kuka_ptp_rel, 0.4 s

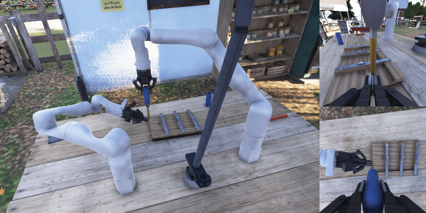R joints 44 44 -21 48 15 91 -66, 423 138 1047, -1 -1 -100, -12 -99 1, 32. L joints -50 94 -76 97 22 59 93, 430 160 849, -32 -88 -36, -94 34 1, 2. Camera -545 268 1596, 81 -17 -56, -24 -97 -5

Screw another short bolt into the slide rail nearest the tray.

R: PTP_REL {A1 0.15, A2 -0.05, A3 0.41, A4 0.01, A5 -0.26, A6 -0.02, A7 -1.61}
R: GRIP(22.3)
L: GRIP(0.0)
